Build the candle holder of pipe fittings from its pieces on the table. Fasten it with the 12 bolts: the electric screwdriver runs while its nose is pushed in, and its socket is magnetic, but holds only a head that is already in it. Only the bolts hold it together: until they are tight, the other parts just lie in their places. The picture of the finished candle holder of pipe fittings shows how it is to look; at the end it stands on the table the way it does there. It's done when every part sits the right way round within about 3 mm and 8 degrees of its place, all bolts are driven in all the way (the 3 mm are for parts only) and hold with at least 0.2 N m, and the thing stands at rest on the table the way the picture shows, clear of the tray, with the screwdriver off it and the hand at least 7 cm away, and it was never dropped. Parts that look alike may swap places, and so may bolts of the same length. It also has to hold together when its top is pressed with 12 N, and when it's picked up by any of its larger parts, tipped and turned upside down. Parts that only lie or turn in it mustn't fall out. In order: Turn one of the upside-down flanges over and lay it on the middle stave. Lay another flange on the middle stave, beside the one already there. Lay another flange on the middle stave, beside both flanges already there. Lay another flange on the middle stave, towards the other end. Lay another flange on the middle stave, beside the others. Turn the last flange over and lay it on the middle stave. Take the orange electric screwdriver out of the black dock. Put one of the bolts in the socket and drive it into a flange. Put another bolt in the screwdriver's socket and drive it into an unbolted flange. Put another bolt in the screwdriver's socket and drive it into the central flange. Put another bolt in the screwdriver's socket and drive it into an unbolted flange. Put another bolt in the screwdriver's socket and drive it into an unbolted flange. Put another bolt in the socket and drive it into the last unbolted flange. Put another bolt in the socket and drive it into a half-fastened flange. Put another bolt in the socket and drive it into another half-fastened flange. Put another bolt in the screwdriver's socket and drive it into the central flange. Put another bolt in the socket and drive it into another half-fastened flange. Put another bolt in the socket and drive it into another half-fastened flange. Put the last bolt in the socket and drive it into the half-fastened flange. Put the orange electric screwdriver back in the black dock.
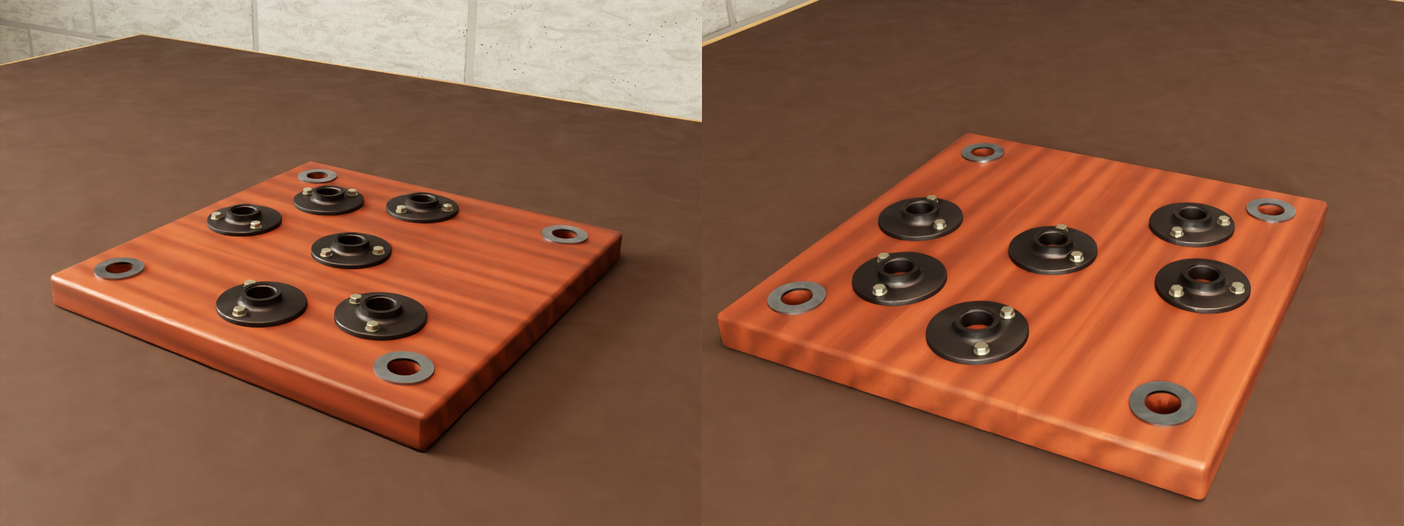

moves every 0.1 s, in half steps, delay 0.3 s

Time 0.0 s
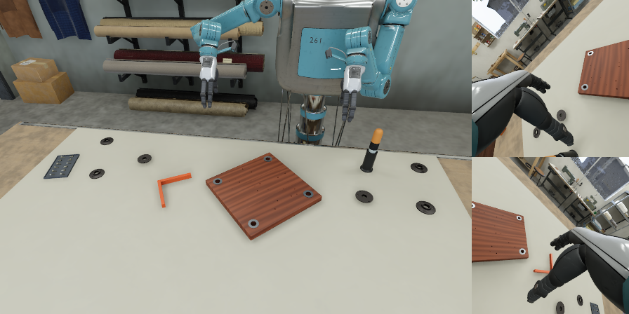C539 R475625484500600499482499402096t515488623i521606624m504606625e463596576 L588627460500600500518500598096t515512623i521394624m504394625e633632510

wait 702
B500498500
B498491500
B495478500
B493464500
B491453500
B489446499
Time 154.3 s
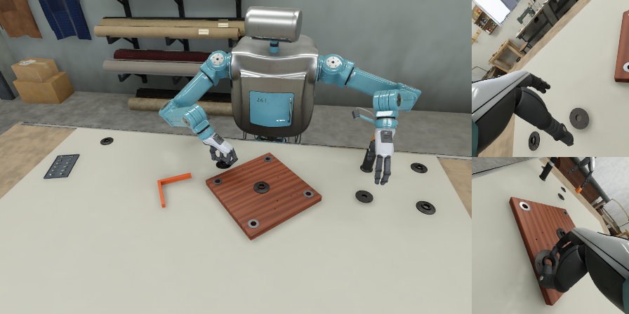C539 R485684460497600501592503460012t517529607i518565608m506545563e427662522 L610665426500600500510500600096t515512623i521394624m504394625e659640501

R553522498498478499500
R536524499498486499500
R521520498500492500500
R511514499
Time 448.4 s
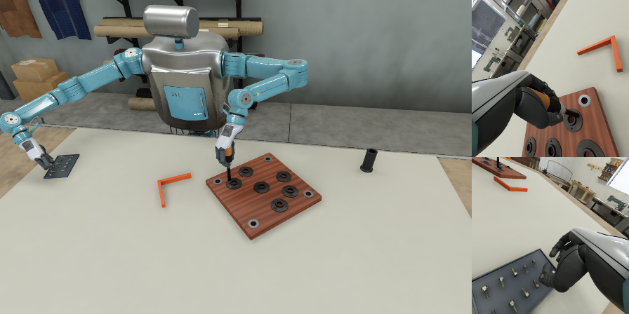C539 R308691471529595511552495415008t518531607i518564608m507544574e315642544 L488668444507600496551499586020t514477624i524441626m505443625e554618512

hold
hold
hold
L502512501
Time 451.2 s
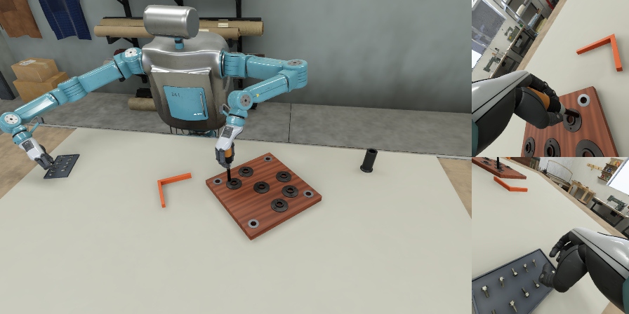C539 R308691471529595511552495415008t518531607i518564608m507544574e315642544 L488669444508600496551499586020t514477624i525441626m505443625e554618511

Lt505471491
hold
Li497515494
Lt504471491
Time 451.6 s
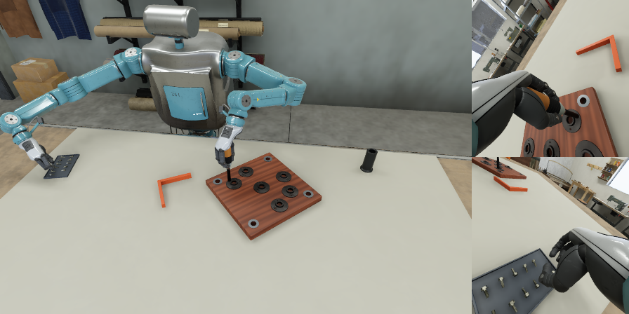C539 R308691471529595511552495415008t518531607i518564608m507544574e315642544 L488669444507600496551500586020t512477624i525442626m505443625e553636510

hold
hold
Lt504471491
Lt505471491
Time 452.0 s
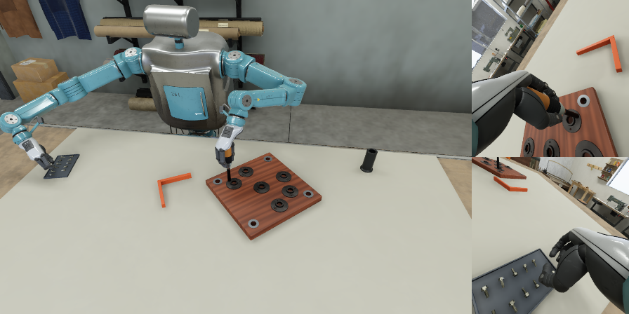C539 R308691471529595511552495415008t518531607i518564608m507544574e315642544 L488669444507600496551500586020t513477624i525442626m505443625e553636511

hold
Li495515494
hold
hold
hold
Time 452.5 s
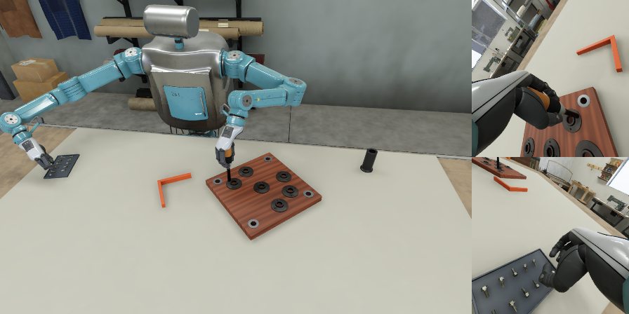C539 R308691471529595511552495415008t518531607i518564608m507544574e315642544 L488669444507600496551500586020t513477624i526442626m505443625e553636511

hold
hold
hold
hold
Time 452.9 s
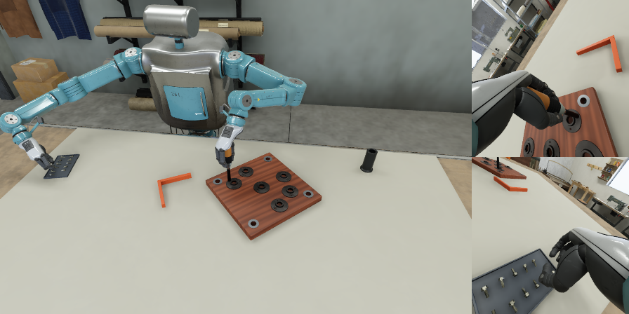C539 R308691471529595511552495415008t518531607i518564608m507544574e315642544 L488669444507600496551500586020t514477624i524441626m505443625e553636511

Li497516493
hold
hold
hold
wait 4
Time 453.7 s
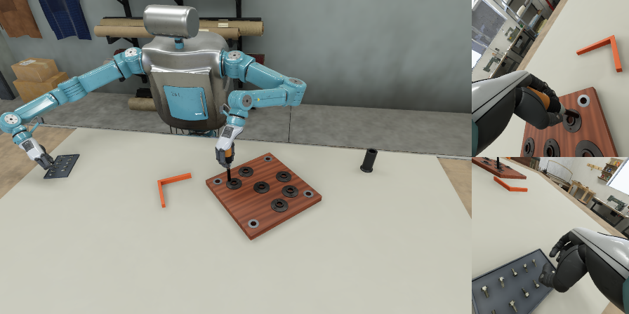C539 R308691471529595511552495415008t518531607i518564608m507544574e315642544 L488669444507600496551500586020t514477624i524441626m505444625e553636511

hold
hold
Lt505471491
hold
Lm501510496
Li496517493
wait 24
Li496516494
hold
hold
Lt505471491
hold
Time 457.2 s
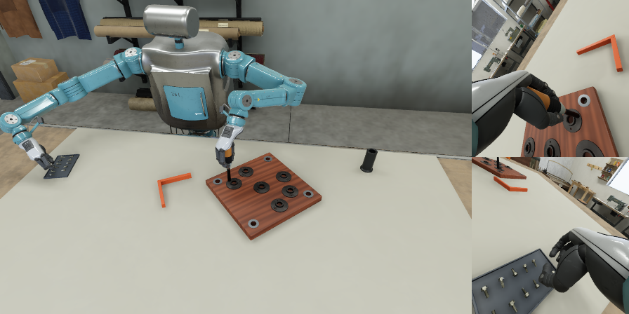C539 R308691471529595511552495415008t518531607i518564608m507544574e315642544 L488669444507600496551500586020t515477624i524441626m507443626e553636511

R502502501 Lt504476494i498514495m499508497
R504506501 Lt503479494i498513495m499506497
R510516503 Lt503481496i498512496m500505498
R515524505 Lt502482496i497511496m500504498
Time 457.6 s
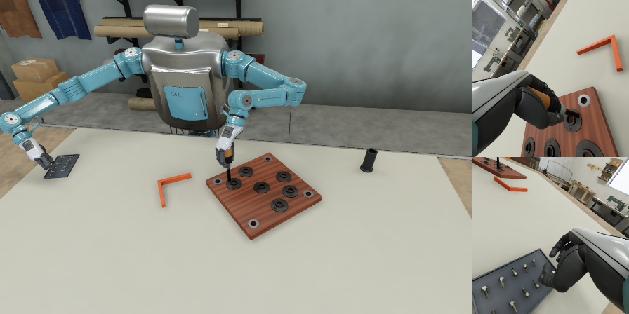C539 R308691471529595511552495415008t518531607i518564608m507544574e315642544 L488669444507600496551500586020t516477624i524441626m507443626e553636511

R519528506 L502510501t502484496
R519530506 L501506503t502484497m500504499
R513528504498502499500 L501504503i497510497
R508524502 L502504501t502485497m500503499
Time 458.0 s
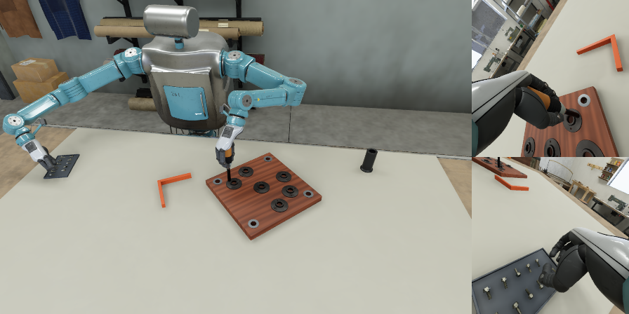C539 R310694472529595511552495415008t518531607i518564608m507544574e314644546 L488669444507600496551500586021t516478624i525441626m506443626e553636511

R502518501 L502502501
R500514500 L502502501
R500510500 L502502501t502486497
R500510500t499499500 Li498510496
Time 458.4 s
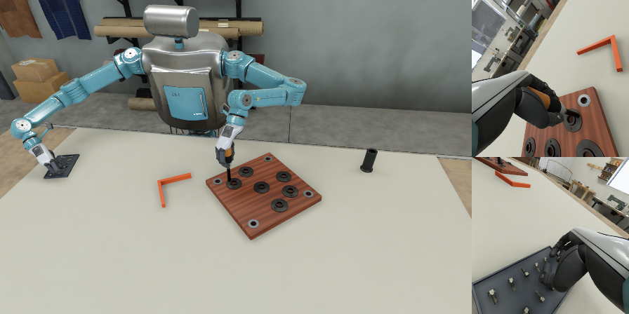C539 R313700473529595510551494414008t518531607i518564608m507544574e313647550 L488669444507600496551500586021t516478625i525441626m506443626e553636510

L500502500
Rt499503501i500496500
Rt499501501i500498499 L500502500
Rt499503500i500496498m500500498 Lt501486497
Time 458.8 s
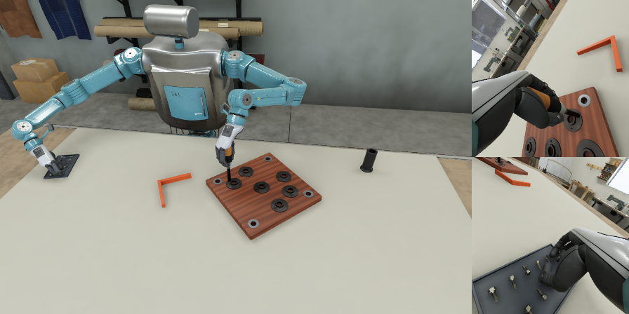C539 R313701473529595510551494414008t519531605i518564608m507544574e314647549 L488668444507600496551500586021t516478625i525440626m506443626e553636510

R503508499t500505499i501495498m500500497
Ri501496498m500500497
Rt499504500m500500497
Rt499503500i500498499m500500497
Ri500498500m500500497
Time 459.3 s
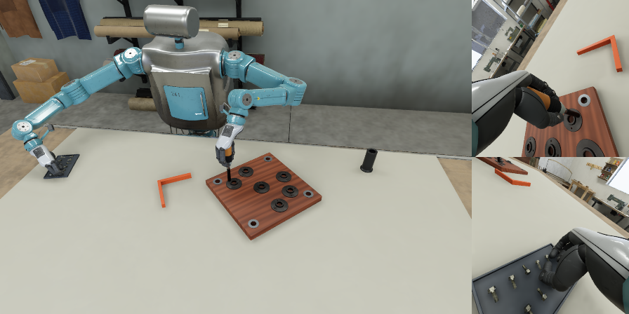C539 R313701473529595510551494414003t519534604i518560606m507544573e314647549 L488668444507600496551500586021t516477625i525440626m506443626e553636510

Rt499500501i500499501m500500497
Rt499501500i500498500m500500497
Rt499502501i500498500m500500497
Ri500497499m500500497
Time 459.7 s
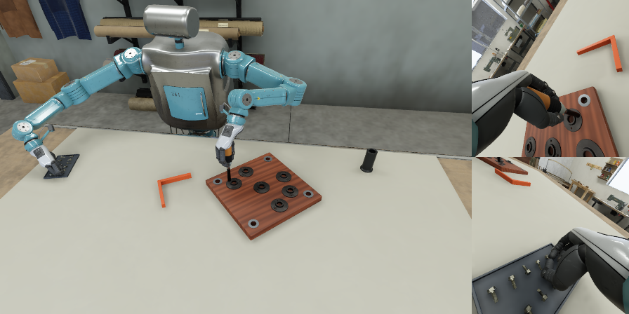C539 R313702473529595510551494414000t519539603i519556605m507544569e314648549 L488668444507600496551500586021t516477625i525440626m506443626e553636510

Rt500502500m500500497
Rt500502500i500497499m500501498
Rt500503500m500501498
hold
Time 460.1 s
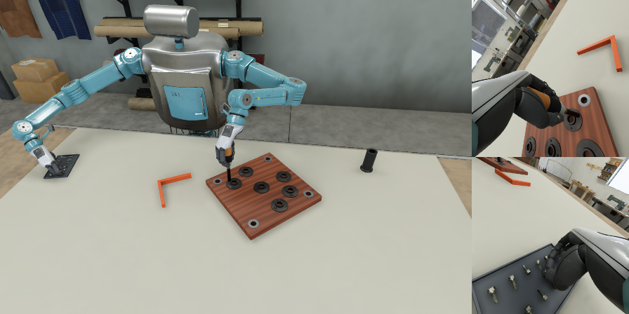C539 R313702473529595510551494414000t518540604i519555606m507544565e314648549 L488668444507600496551500586021t516477625i525440626m506443626e553636510

hold
Ri501496499
hold
Rt500503499
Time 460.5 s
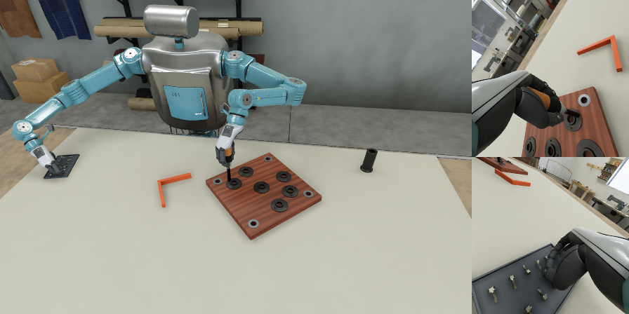C539 R313701473529595510551494414000t518540604i519555606m507545563e314648549 L488668444507600496551500586021t516477625i525440626m506443626e553636510

Rt500504499
hold
R502504501t500502500i500498499
R502500501m500500501
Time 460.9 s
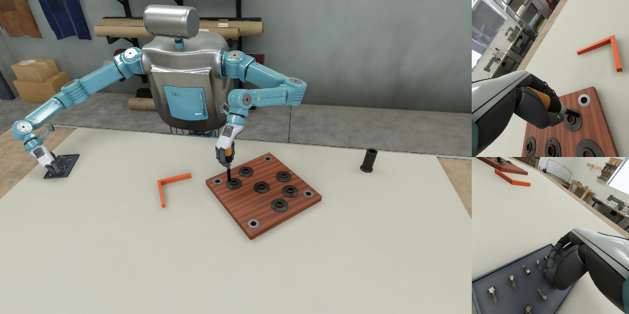C539 R313701473529595510551494414000t518540604i519554607m507545563e314647549 L488668444507600496551500586021t516477625i525440626m506443626e553636510

R500490500 Lm500504498
R500480500 Li497510497
R500476500m500500501
R500478500
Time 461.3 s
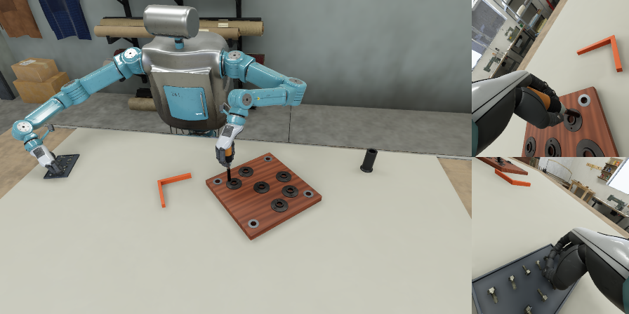C539 R313701473529595510551494414000t518541605i519554607m507545563e314647549 L488668444508600496551500586021t516477625i525440626m506443626e553636510

R500486500
hold
hold
hold
